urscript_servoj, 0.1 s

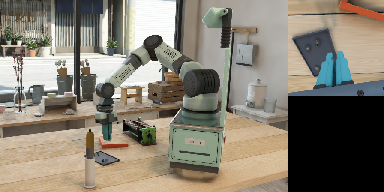R joints 47 68 56 110 -68 52 -98, 427 -67 84, -10 7 -99, -59 -81 0, 8. Camera -153 1513 623, 25 -95 -20, -97 -26 3
servoj([0.8229, 1.1799, 0.9728, 1.9208, -1.1872, 0.9131, -1.7125])
rq_move(233)

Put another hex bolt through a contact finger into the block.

servoj([0.9083, 1.1161, 0.9968, 1.9465, -1.1157, 0.9074, -1.5592])
rq_move(239)
